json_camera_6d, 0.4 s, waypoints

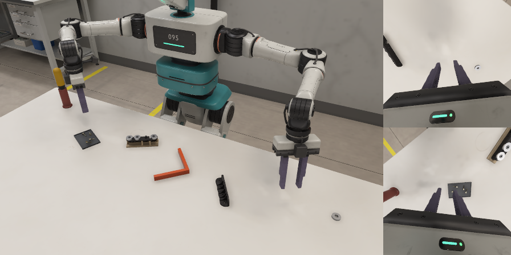R -457 -88 1285, 2 81 59, 39 54 -75, 38. L 318 180 968, 2 90 43, 100 -5 4, 42. Base. Camera 799, -2 -81 -59
{"right": {"position": [-0.457, -0.088, 1.285], "rotation": [0.922, -0.238, 0.305, 0.386, 0.536, -0.751], "gripper": 0.038}, "left": {"position": [0.318, 0.180, 0.968], "rotation": [-0.057, -0.424, 0.904, 0.998, -0.046, 0.041], "gripper": 0.042}, "base": [0.000, 0.000, 0.000]}

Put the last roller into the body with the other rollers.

{"right": {"position": [-0.457, -0.088, 1.285], "rotation": [0.922, -0.238, 0.305, 0.386, 0.536, -0.751], "gripper": 0.038}, "left": {"position": [0.449, 0.237, 0.923], "rotation": [-0.326, -0.338, 0.883, 0.940, -0.211, 0.266], "gripper": 0.042}, "base": [0.000, 0.000, 0.000]}
